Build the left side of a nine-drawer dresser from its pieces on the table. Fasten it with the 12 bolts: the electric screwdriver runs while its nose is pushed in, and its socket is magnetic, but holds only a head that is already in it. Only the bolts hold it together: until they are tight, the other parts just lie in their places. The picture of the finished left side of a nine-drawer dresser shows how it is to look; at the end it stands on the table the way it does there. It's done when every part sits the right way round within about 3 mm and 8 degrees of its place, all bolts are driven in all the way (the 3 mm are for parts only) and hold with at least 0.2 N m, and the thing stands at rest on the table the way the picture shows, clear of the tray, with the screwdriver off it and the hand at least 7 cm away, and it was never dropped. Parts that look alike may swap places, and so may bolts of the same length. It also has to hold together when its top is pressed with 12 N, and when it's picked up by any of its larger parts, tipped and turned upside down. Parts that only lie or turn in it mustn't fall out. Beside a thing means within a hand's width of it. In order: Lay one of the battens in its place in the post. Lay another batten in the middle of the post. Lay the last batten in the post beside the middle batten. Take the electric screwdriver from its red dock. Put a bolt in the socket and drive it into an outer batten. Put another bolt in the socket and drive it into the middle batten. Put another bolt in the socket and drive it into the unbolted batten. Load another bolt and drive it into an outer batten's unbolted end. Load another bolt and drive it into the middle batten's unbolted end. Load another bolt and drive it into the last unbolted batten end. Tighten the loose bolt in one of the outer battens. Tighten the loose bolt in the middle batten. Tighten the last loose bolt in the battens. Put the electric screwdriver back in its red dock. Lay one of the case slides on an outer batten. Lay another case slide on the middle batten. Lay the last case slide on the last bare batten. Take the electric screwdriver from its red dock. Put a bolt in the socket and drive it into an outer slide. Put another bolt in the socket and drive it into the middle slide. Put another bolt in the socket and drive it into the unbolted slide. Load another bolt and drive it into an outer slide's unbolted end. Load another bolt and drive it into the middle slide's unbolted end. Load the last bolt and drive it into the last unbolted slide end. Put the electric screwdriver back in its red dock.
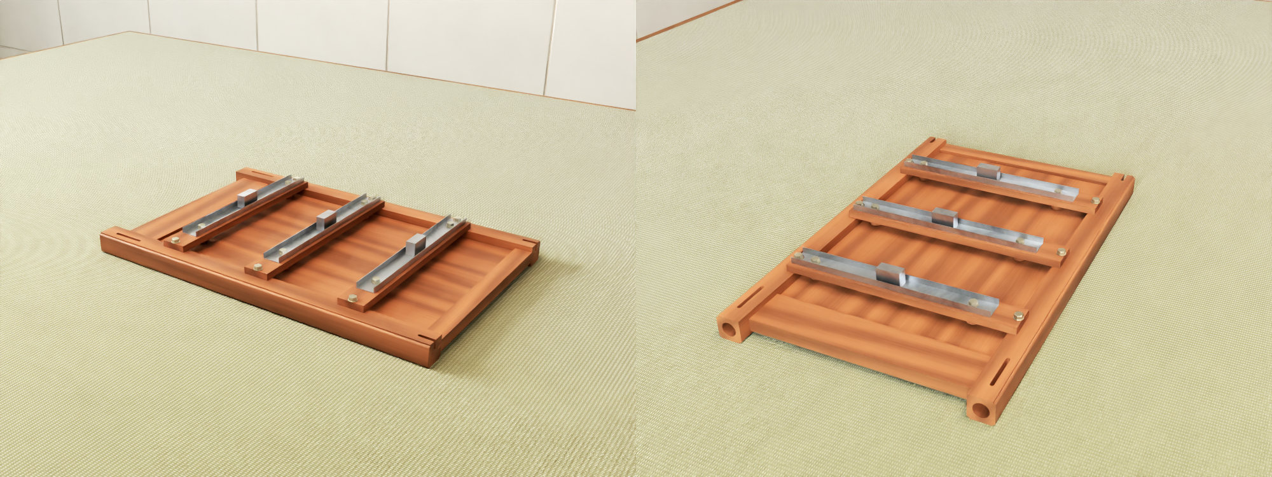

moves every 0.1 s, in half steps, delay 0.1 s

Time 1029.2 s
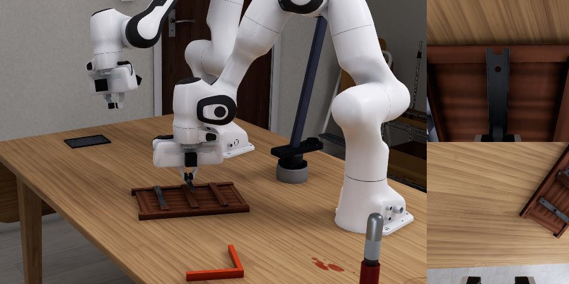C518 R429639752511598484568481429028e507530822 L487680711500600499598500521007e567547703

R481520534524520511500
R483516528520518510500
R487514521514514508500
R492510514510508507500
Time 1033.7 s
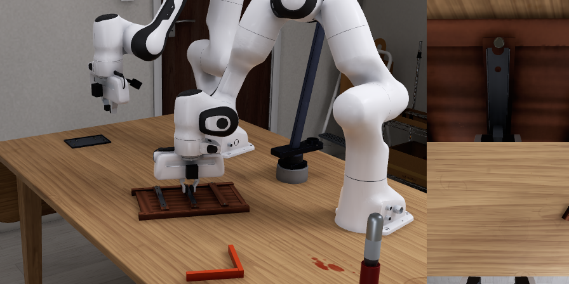C518 R425643759500600500556500417028e506531820 L488688706500600497598501521007e563550704

L499502502
L499502504
hold
L499502504
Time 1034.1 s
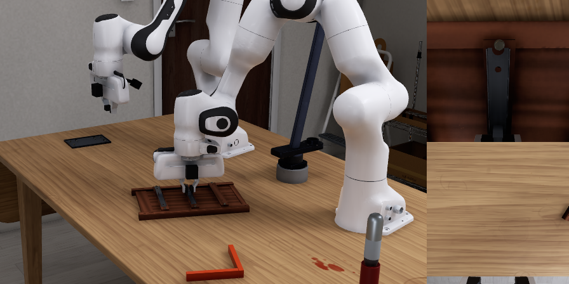C518 R425643759500600500556500417028e506531820 L488688706500600497598501521007e563550704

hold
L499500502
hold
hold
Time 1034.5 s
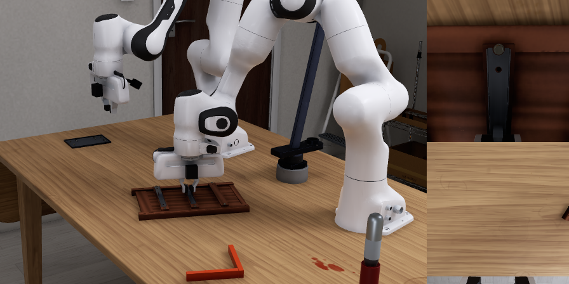C518 R425643759500600500556500417028e506531820 L488688707500600497598501521007e563551705

hold
hold
hold
hold
hold
hold
hold
hold
hold
hold
hold
hold
L500500500500498500500
hold
hold
L500500500
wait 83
L500500500500498500514
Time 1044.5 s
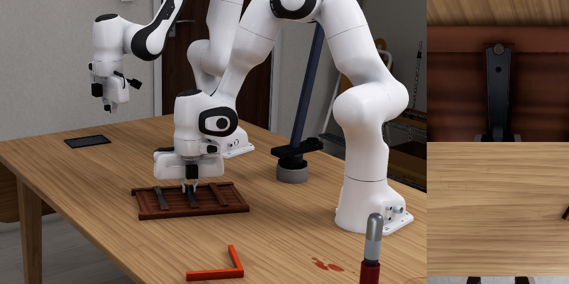C518 R425643759500600500556500417028e506531820 L488688707500600497598501522007e563550705

L500500500500498500509
hold
hold
hold
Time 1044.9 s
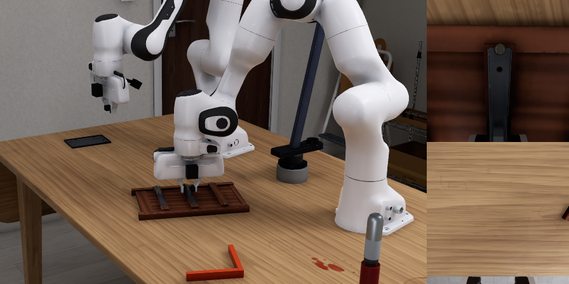C518 R425643759500600500556500417028e506531820 L488688707500600497597501523016e563550705

L500498500
L500492500
L500480500
L505466497500502500518
L513454491500504500500
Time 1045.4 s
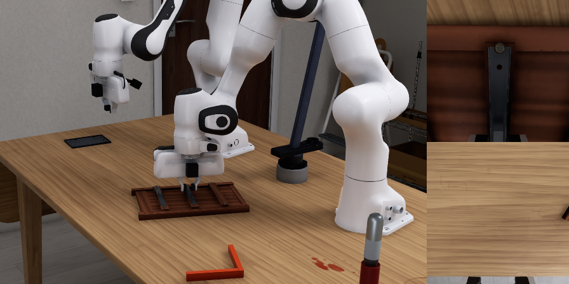C518 R425643759500600500556500417028e506531820 L488685707500600497597501522016e566548703

L522444482500506500500
L536436471500508500500
L546432457499510498500
L556436446499512498500
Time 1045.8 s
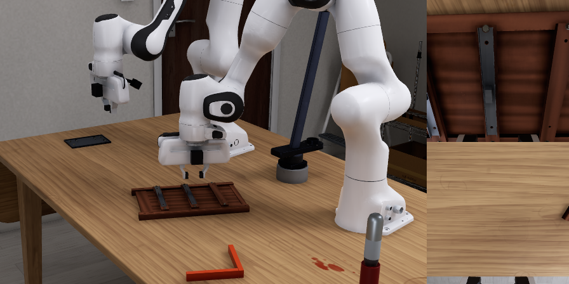C518 R425643759501600500556500417028e506531820 L494672702499600497598501517034e577538692

L561444435501514498500
L558452425501512498500
L552458417499510498500
L546462409499510498500
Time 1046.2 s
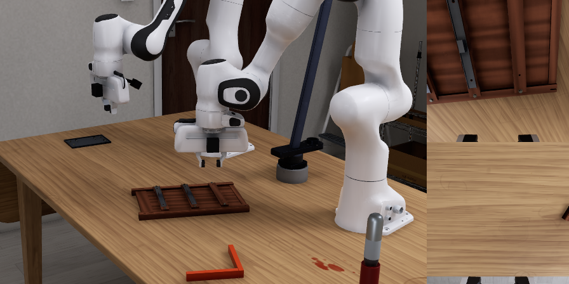C518 R425643759501600500556500417028e506531820 L506661688499600498600501508034e593532667

L543464404501510498500e585504411
L541466404501510498500
L543466404499510498500
L539466403499510498500e592522450
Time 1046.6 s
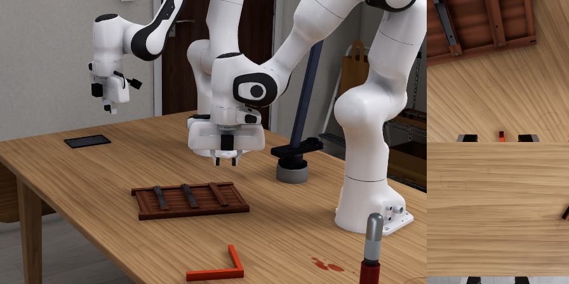C518 R425643759501600500556500417028e506531820 L515653668499600498600501500034e612534651

L537464405498512499500
L534464406498514499500
L536464406499514498500e579530482
L538470407499516498500
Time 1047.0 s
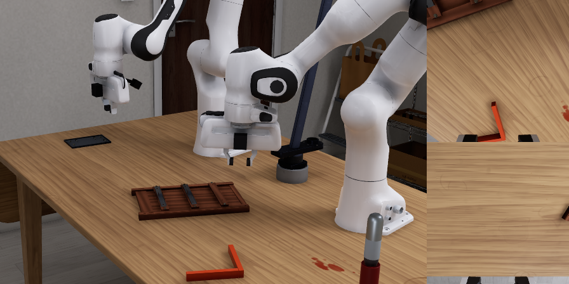C518 R425643759501600500556500417028e506531820 L523646648499600498599501489034e631540644

L540476408499518498500
L546484407499518498500e560528501
L553490407498518499500
L559494409498518499500e556530508
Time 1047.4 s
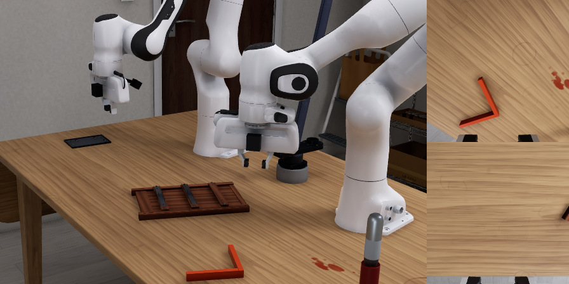C518 R425643759500600500556500417028e506531820 L533641629499600499597500476034e645547644

L562498412499518498500
L569500416499518498500e555530519
L577500423498518499500
L584498427500518500500e561536535
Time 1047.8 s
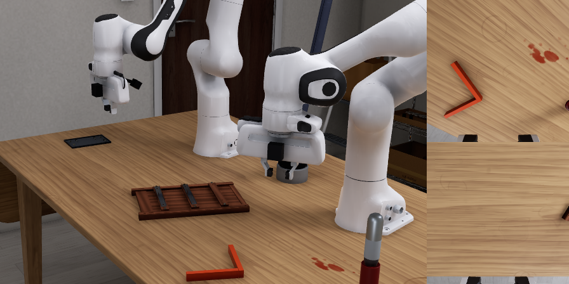C518 R425643759500600500556500417028e506531820 L546641611500600499592500461034e657554647

L587498432499518498500
L590498435499518498500e552536543
L594500443499518498500
L596500450500518500500
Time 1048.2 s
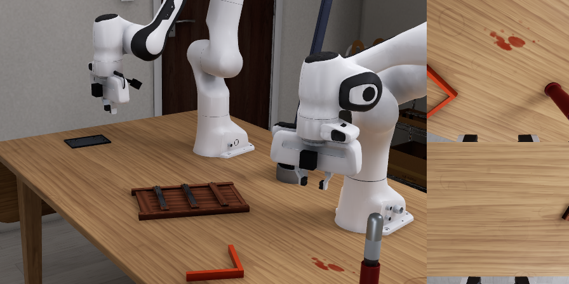C518 R425643759500600500556500417028e506531820 L565641598499600500586500448034e668562656

L597502456500518500500e538536555
L599510463499516498500
L598520473499516498500e529534557
L599528482499518498500
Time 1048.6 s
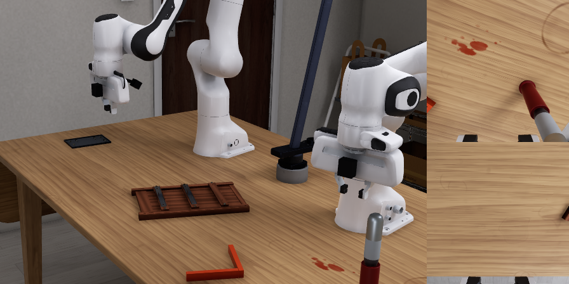C518 R425643759501600500556500417028e506531820 L585643589500600500578500437034e676569668

L600538488500518500500
L598544492501516498500e515530561
L599548496501516498500
L598550500501516498500
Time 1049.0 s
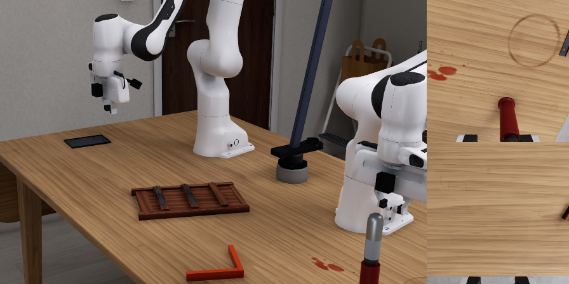C518 R425643759500600500556500417028e506531820 L606651587499600500568501427034e680576681

L597552498498516499500e504524551
L597550489498514499500
L596546481500512500500e506522521
L595544474501512498500
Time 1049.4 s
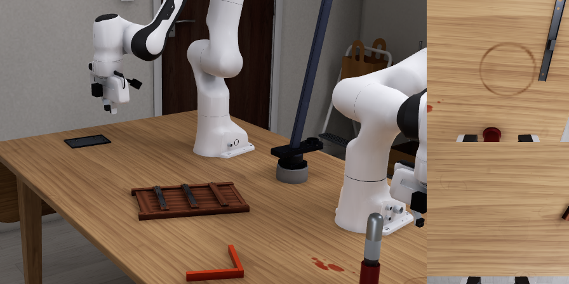C518 R425643759500600500556500417028e506531820 L627662585499600500559501419034e681581689

L590542471499512498500
L577534473499510498500e507518496
L561526478500508500500
L540518485
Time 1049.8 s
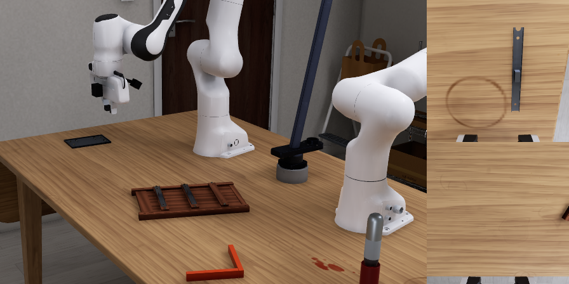C518 R425643759500600500556500417028e506531820 L644670580499600501551501414034e682585688

L524510488499502498500
L510502495
hold
hold
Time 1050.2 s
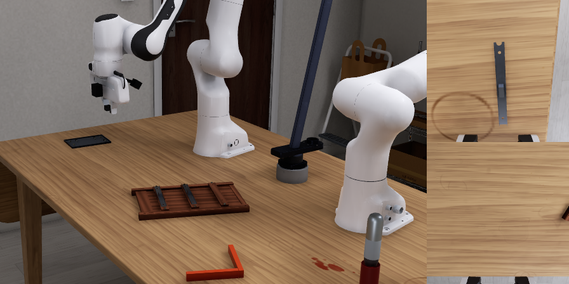C518 R425643759500600500556500417028e506531820 L649672578500600501550501413034e682586687

L500500500
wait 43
L501506498
L499514498500498500488
L499528498
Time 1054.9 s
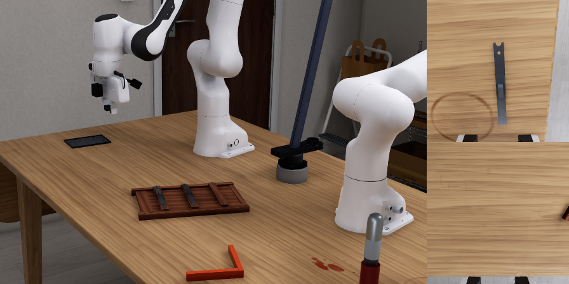C518 R425643759500600500556500417028e506531820 L649673578500600500550500413034e683586687

L499540498500498500500
L499554498500496500500e511526483
L497562495500496500500
L499560496500496500500
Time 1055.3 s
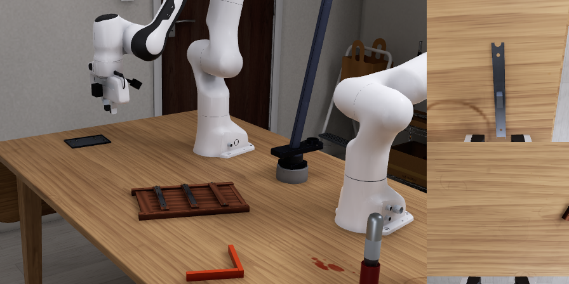C518 R425643759500600500556500417028e506531820 L649683577500600501552501415022e685591682

L501552498
L500538500
L500524500
L501512498
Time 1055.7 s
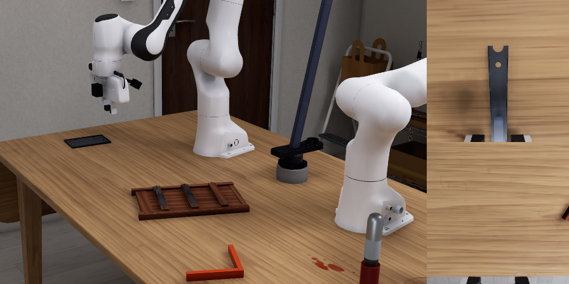C518 R425643759500600500556500417028e506531820 L649693577500600501553501415022e686594679

L500506500
hold
hold
L500500500500498500478
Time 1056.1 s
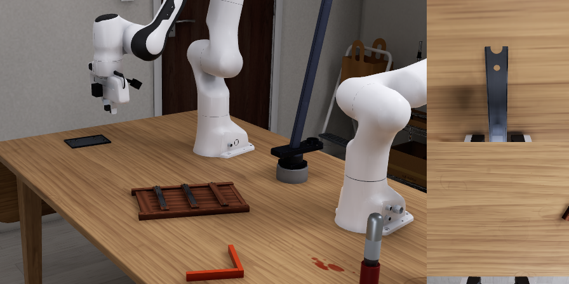C518 R425643759500600500556500417028e506531820 L649694577500600501553501415022e686595679

hold
hold
hold
hold
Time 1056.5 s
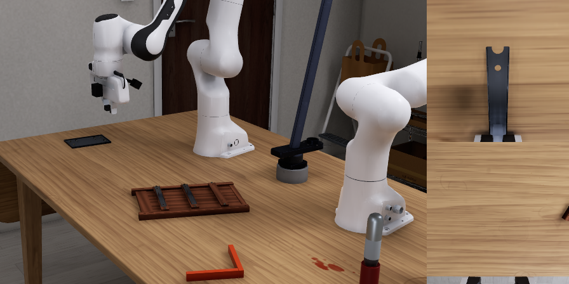C518 R425643759500600500556500417028e506531820 L649694577500600501554501416007e686595679

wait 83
R496504505500496500500 L500498500e500506506
R492508514500492500500 L502492501
R485516529500486500500 L500480500500502500500
R480522540500480500500 L498466501500504500500
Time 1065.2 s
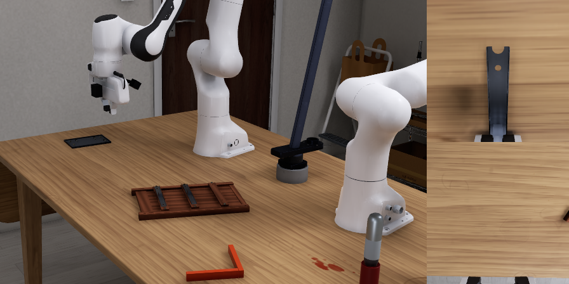C518 R424644761500600500560500420028e505531820 L649693577500600501554501416007e686594680

R474528553500472500500 L489450507500510500500
R469530562500468500500 L483436516500518500500
R465534567500466500500 L473424527500528500500e484464541
R463534566502464501481 L466418536500536500500
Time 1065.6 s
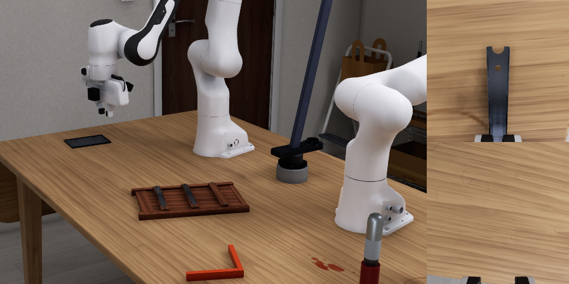C518 R418651773501600500576499435028e500531820 L646681579500600500545500410007e683587686

R463534568501464502500 L455418539502542501500e479472550
R462536570499464502500 L447422538502546501500
R464536571500466500500 L436426533502548501500
R464536571502466501500 L428430524502546501500e495492511
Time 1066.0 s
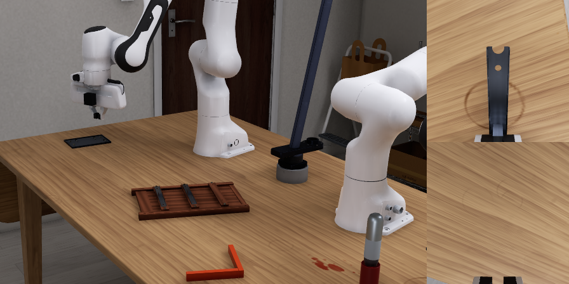C518 R410658788500600500591499458008e492532819 L636664587500600500514500401007e679581695

R465534569502464501500 L420436509502542501500
R464532571502464501500 L413440499501540502500
R467532569500464500500 L407442491501542502500e510492438
R465530569499466502500 L406442486502542501500
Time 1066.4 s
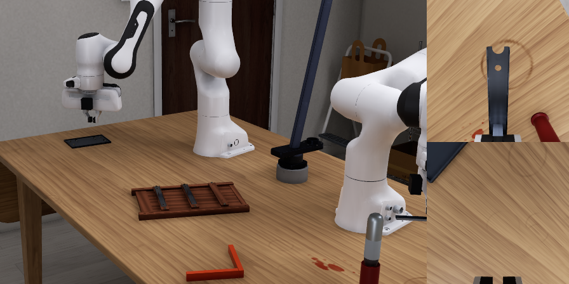C518 R402665803501600500599499485008e483534818 L619650589500600500482500402007e680580689

R465528567499466502500 L407442489500544500500e506490423
R467526567502464501500 L410440494500546500500
R465524567502464501500 L410436500501550502500
R463524566500464500500 L411436505502554501500e495492425
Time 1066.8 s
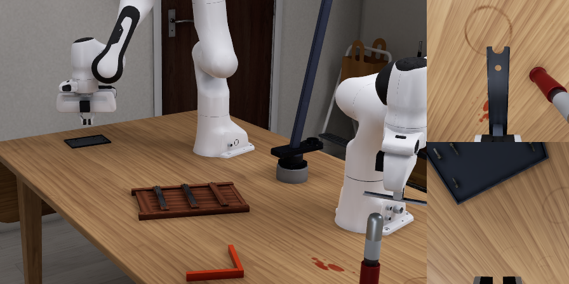C518 R395671818501600500599499512008e473537819 L599637587500600500450501413007e680577673

R463526566499464502500 L414442514500556500500
R466532565501466502500 L416452521500558500500
R467540561502468501500 L417464527500560500500e487496431
R469544555500470500500 L416474529502560501500
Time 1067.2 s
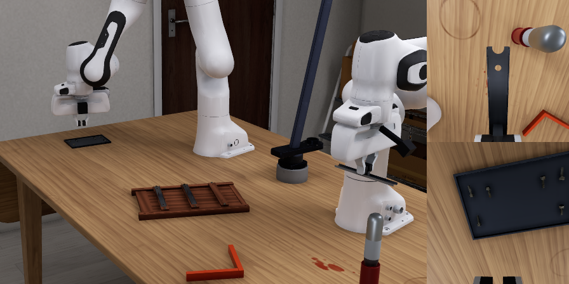C518 R387678832500600500592500538008e463543822 L581626591500600500418501442007e678576658

R476542547500478500500 L417488532502560501500
R484536533499484502500 L420498537500560500500e474498432
R489526517499490502500 L422502544499560502500
R495518509 L424500550499560502500
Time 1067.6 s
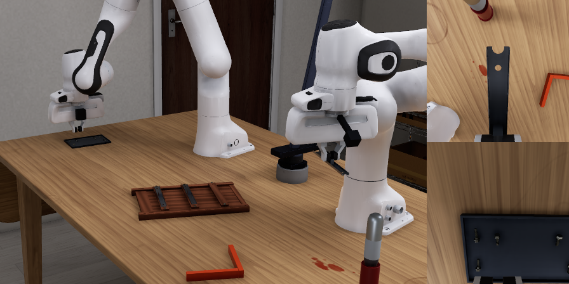C518 R383686841500600500585500553008e455548825 L563623598501600500401501485007e673575643

R497508503 L428500552500558500500e466500438
L432498553500558500500
L435500556500560500500
L438500561500560500500e458502444
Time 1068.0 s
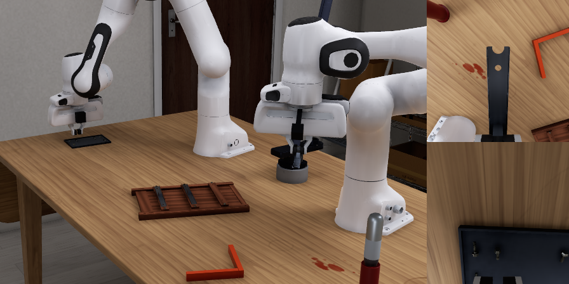C518 R382688841500600500585500553008e454549826 L548623610501600500404500529007e664574630

L444500563502560501500
L448498564502560501500
L449498564500560500500e452500452
L453500567500560500500
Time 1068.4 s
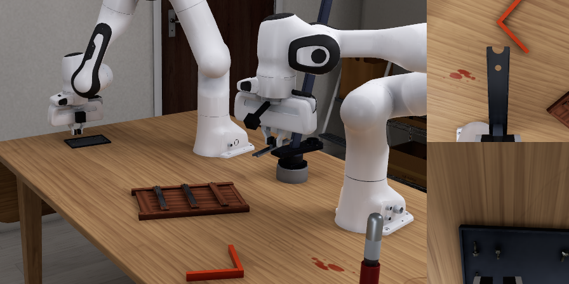C518 R382688841500600500585500553008e454549825 L536623623501600500428500569007e654574619

L455500572500558500500
L459502575500558500500e443500460
L466510580500560500500
L472520581502560501500
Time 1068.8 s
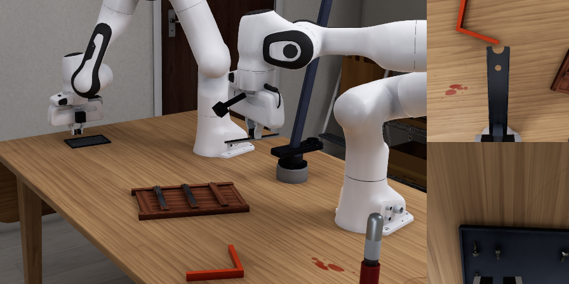C518 R382688841500600500585500553008e454549825 L527623639501600499465501594007e642574611

L475530582502560501500e443506468
L480538582499560502500
L484548583499558502500e435508472
L487552586500554500500
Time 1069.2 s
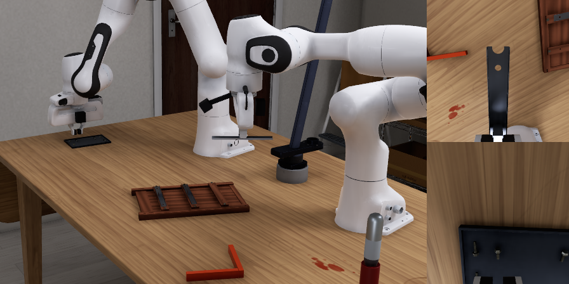C518 R382688841500600500585500553008e454549825 L522630656500600499510501599007e628575604

L490554589502550501500
L493554592501548502500e420498487
L499554596501544502500
L502554597500542500500e408494500
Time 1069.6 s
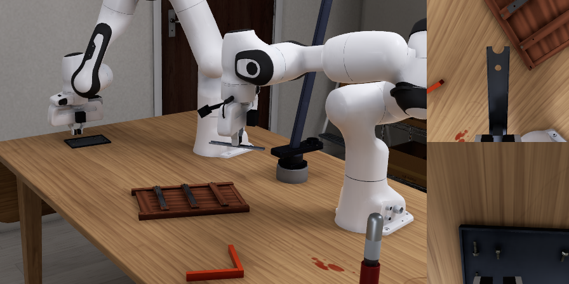C518 R382688841500600500585500553008e454549825 L520642676500600499546501589007e610573602

L505552595500542500500
L504552591502542501500
L494556584501544502500e398498522
L480562575501546502500
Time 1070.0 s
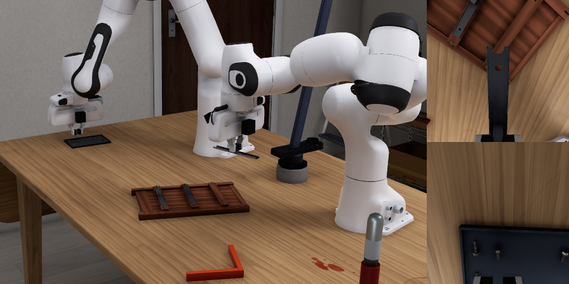C518 R382687841500600500585500553008e454549825 L520654696500600499572501570007e588572605

L467566567502548501500
L457566560502550501500e395526536
L456568549501544502500
L461566540501538502500
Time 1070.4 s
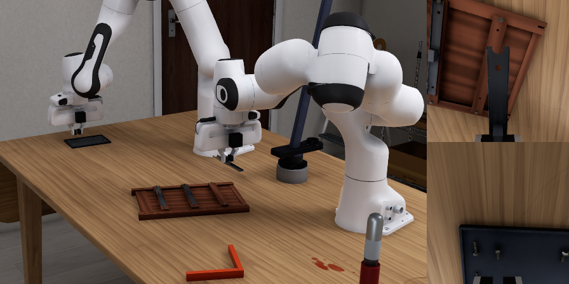C518 R382688841500600500585500553008e454549825 L513668710501600499592500539007e565576613

L469554528501528502500
L478542516501518502500
L488528507
L496516501
